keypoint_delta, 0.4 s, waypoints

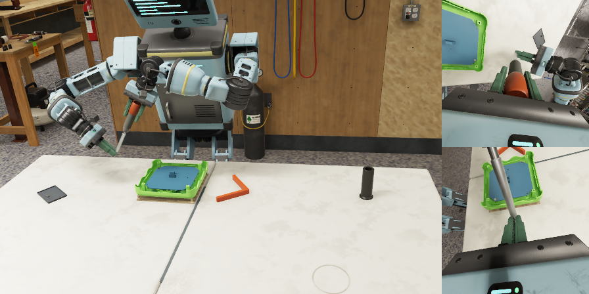R -465 712 1529, 71 69 -11, -15 0 -99, 2. L -367 560 1515, -50 87 5, -86 -50 12, 35. Base. Camera 868, -3 42 91, 100 7 0

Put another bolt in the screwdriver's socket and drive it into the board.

R502496500501497494503497503 L499502500530518497471484505 B500500500
